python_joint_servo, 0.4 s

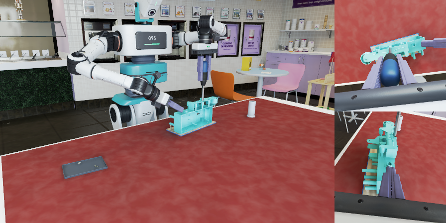R joints 67 47 -88 87 -45 47 -81, 489 -58 127, 0 85 -53, 100 0 1, 0. L joints 99 22 -87 85 -82 97 63, 491 84 264, -1 0 -100, 0 -100 0, 34. Torso joints 373. Base. Camera 1365 -744 462, -78 54 -30, 57 82 -1
right.servo_j([1.173, 0.817, -1.534, 1.511, -0.788, 0.817, -1.411])
right.gripper.move(0.000)
left.servo_j([1.728, 0.390, -1.523, 1.480, -1.427, 1.695, 1.101])
left.gripper.move(0.034)
torso.move(0.373)
base.move(0.000, 0.000, 0.000)

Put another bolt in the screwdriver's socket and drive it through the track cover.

right.servo_j([1.158, 0.808, -1.531, 1.494, -0.786, 0.818, -1.428])
right.gripper.move(0.005)
left.servo_j([1.718, 0.389, -1.527, 1.478, -1.435, 1.686, 1.100])
left.gripper.move(0.024)
